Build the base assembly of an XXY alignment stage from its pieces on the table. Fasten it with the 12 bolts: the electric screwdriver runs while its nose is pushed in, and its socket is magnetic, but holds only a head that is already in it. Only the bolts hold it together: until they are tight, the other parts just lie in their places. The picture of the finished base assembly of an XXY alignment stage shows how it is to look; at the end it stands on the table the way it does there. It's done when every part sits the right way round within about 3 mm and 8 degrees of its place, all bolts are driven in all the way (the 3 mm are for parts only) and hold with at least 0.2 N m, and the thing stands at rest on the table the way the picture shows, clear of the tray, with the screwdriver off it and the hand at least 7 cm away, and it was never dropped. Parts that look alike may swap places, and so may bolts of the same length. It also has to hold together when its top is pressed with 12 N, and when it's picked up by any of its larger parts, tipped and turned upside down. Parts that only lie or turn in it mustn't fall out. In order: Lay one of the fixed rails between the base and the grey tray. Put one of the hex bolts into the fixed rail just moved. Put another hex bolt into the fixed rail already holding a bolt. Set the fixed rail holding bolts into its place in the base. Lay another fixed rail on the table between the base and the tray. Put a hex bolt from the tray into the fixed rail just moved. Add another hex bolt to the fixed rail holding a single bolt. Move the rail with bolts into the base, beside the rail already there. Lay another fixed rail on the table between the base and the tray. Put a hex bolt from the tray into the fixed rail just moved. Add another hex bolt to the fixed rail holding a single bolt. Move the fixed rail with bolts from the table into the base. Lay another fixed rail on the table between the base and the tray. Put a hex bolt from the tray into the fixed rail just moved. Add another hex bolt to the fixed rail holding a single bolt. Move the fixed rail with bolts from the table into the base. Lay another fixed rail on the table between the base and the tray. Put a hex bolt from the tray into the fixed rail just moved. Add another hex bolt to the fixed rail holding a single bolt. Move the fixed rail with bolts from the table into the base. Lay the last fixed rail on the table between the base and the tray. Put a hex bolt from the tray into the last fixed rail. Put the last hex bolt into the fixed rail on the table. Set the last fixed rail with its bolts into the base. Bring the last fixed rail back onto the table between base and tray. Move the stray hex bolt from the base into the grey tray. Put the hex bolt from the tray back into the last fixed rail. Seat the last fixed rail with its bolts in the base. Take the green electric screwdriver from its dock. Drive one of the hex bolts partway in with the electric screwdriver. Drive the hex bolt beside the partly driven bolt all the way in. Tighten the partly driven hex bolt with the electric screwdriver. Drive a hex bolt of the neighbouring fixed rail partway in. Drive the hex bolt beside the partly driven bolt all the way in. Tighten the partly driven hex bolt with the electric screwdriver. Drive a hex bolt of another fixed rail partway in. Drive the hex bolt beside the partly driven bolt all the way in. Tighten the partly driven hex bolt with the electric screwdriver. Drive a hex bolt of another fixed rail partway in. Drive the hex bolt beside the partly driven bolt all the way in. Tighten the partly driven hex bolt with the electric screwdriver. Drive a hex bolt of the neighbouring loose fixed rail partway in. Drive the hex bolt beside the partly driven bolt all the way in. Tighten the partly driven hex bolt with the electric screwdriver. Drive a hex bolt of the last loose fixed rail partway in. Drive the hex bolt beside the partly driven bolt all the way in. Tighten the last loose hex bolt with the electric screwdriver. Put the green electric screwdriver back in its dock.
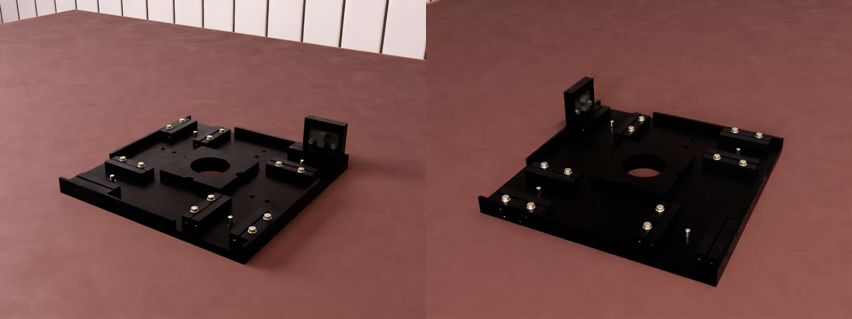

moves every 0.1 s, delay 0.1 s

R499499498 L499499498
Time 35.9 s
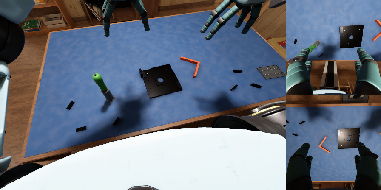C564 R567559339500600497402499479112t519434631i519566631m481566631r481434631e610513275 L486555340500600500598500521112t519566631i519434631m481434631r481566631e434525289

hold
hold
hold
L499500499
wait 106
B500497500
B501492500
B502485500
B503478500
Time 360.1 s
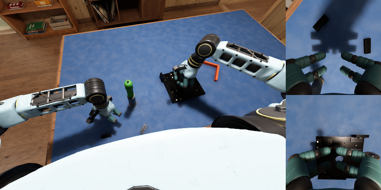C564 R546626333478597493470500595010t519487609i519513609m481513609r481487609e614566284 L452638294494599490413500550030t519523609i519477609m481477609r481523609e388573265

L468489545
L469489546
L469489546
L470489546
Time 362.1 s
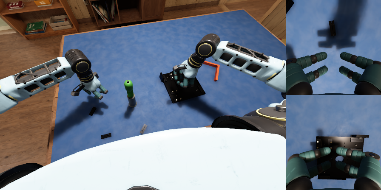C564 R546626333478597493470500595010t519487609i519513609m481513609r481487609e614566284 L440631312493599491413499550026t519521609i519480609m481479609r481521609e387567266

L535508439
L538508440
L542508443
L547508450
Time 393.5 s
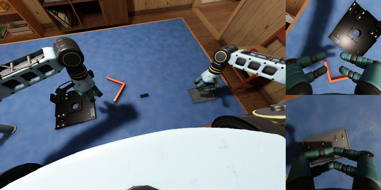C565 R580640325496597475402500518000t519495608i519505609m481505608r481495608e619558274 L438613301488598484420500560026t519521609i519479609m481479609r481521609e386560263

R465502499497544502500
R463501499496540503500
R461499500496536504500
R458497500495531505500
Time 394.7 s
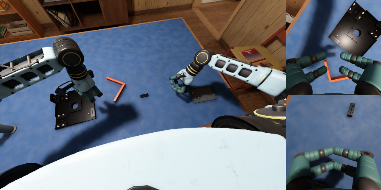C565 R538639325454585477456500590000t519494609i519506609m481505608r481495608e612572281 L438613301488598484420500560026t519521609i519479609m481479609r481521609e386560263

R450503497495515513500t500503498
R455503498497513512500i500495496m500498498r500502498
R462502498498512511500t500504497i500494496m500497498r500503498
R471501498498509508500i500494495m500496497r500504497
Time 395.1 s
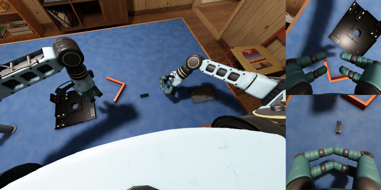C565 R523640325439577480470501595000t519494609i519506609m481505608r481495608e608578282 L438613301488598484420500560026t519521609i519479609m481479609r481521609e386560263

R479501498499506506500i500493495
Rt500505496i500493494m500495496r500505496
R494500499500502502500i500492494
Rm500494496r500506496
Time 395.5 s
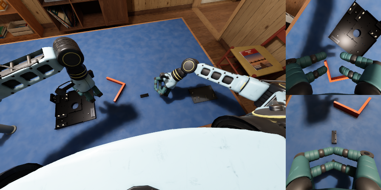C565 R516640325434573483476500597000t519495609i519506609m481505608r481495608e607581281 L439613301488598484420500560026t519521609i519479609m481479609r481521609e386560263

hold
Ri500492494
hold
Rm500495496r500505496
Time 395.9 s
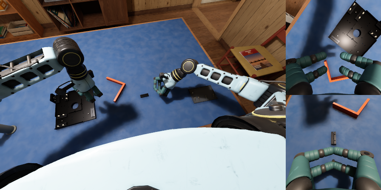C565 R516640325433573484477500597000t519495609i519506609m481504608r481495608e607581281 L439613301488598484420500560026t519521609i519479609m481479609r481521609e386560263

Rt500503498i500495497m500498498r500502498
Rt500502499i500496498m500499499r500501499
hold
Ri500496497
Rt500503498
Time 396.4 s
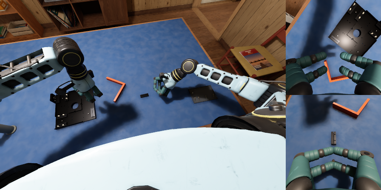C565 R516640325433573484477500597000t519494609i519506609m481505608r481495608e607581281 L439613301488598484420500560026t519521609i519479609m481479609r481521609e386560263

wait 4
R499499499
R495499499500500501500
R490498498500500503500
R481498496499500506500
R472498494498500508500
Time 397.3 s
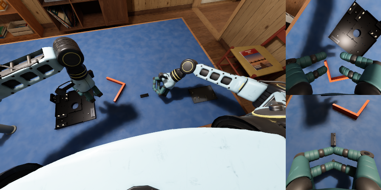C565 R514640325431571484477500597000t519494609i519506609m481505608r481495608e606582282 L438613301488598484420500560026t519521609i519479609m481479609r481521609e386560263

R464498493498500510500
R460498493497500512500e481518505
R460499493497500512500
R463502493497500512500
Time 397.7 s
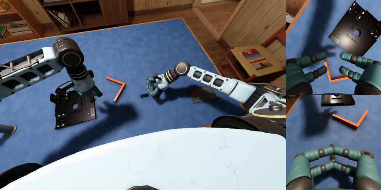C565 R503640323425563482477501597000t519494609i519506609m481505608r481495608e603586283 L439613301488598484420500560026t519521609i519479609m481479609r481521609e386560263

R471506494498501511500
R479509494498501510500
R486508496499501507500
R492507497499500505500
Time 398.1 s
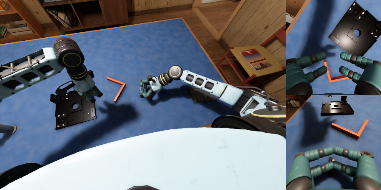C565 R494642321418553480477501597000t519494609i519506609m481505608r481495608e596593282 L439613301488598484420500560026t519521609i519479609m481479609r481521609e386561263

R495506497
R497505497
R498504498
R498504499
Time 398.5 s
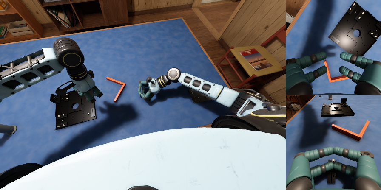C565 R492644321416551480477501597000t519494609i519506609m481505608r481495608e595595282 L439613301488598484420500560026t519521609i519479609m481479609r481521609e386561263

R499504499
hold
R500503499
R499502499
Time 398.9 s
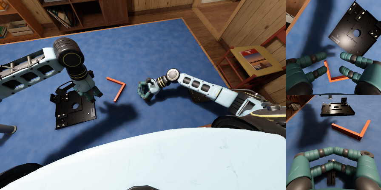C565 R492645321416551480477500597000t519494609i519506609m481505608r481495608e594595282 L439613301488598484420500560026t519521609i519479609m481479609r481521609e386561263

hold
R498501498
Ri500495496m500498498r500502498
R498501499i500494496m500497498r500503498
